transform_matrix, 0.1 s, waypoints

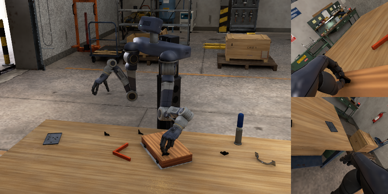R 321 -282 169, 0 0 -100, 100 0 0, 96, tips 15 -12 123, 21 106 124, 4 106 125, -13 107 122, -28 104 102. L 418 563 83, 29 3 -96, -94 -18 -29, 4, tips 15 -38 123, 23 -57 125, 6 -58 124, -10 -43 56, -22 -41 51. Base. Camera 1383 1635 946, -57 -74 -35, -79 62 -1
right matrix: -0.003 1.000 -0.001 0.321 1.000 0.003 -0.001 -0.282 -0.001 -0.001 -1.000 0.169; gripper: 0.096; thumb: 0.015 -0.012 0.123; index: 0.021 0.106 0.124; middle: 0.004 0.106 0.125; ring: -0.013 0.107 0.122; little: -0.028 0.104 0.102
left matrix: 0.183 -0.939 0.291 0.418 -0.983 -0.181 0.035 0.563 0.020 -0.292 -0.956 0.083; gripper: 0.004; thumb: 0.015 -0.038 0.123; index: 0.023 -0.057 0.125; middle: 0.006 -0.058 0.124; ring: -0.010 -0.043 0.056; little: -0.022 -0.041 0.051
base: 0.000 0.000 0.000

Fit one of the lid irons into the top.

right matrix: -0.003 1.000 0.000 0.321 1.000 0.003 0.000 -0.282 0.000 0.000 -1.000 0.169
left matrix: 0.186 -0.937 0.294 0.418 -0.982 -0.183 0.040 0.563 0.016 -0.297 -0.955 0.086; gripper: 0.001; thumb: 0.016 -0.040 0.122; index: 0.023 -0.056 0.124; middle: 0.006 -0.057 0.123; little: -0.021 -0.041 0.051
